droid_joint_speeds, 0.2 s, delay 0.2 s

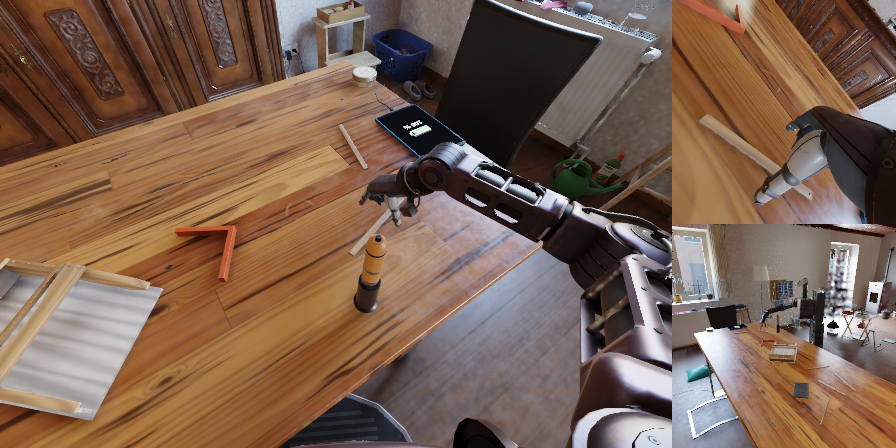R joints 58 47 -68 95 70 -54 -2, 533 -131 49, -2 -1 -100, 70 72 -2, 60, tips 13 -10 103, 13 88 104, 6 36 62, -8 34 55, -18 33 50. Torso joints 605. Base. Head -4 53. Camera 125 -7 558, 60 -4 -80, -7 -100 0

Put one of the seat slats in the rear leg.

[-0.08, 0.00, 0.06, -0.14, 0.27, 0.13, -0.21, 0.49, 0.000, 0.051, -0.036, -0.001, -0.042, -0.037, 0.000, 0.000, 0.000, 0.000, 0.000, 0.000, 0.000, 0.000, 0.000, 0.000, 0.000, 0.000, 0.00, 0.00, 0.00]
